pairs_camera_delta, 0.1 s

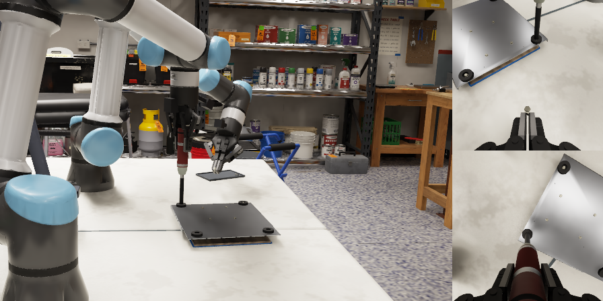R -115 -23 1531, -4 98 19, 66 17 -74, 32. L -25 45 1731, -26 85 -45, -93 -10 36, 2. Camera 485, 4 -98 -19

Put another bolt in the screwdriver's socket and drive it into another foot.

R: position x=+0 y=+4 z=+1 rotation rx=+0.2 ry=+0.0 rz=+0.1 grip=-10 | L: position x=+7 y=+6 z=-47 rotation rx=-10.0 ry=-2.1 rz=+3.7 grip=-2
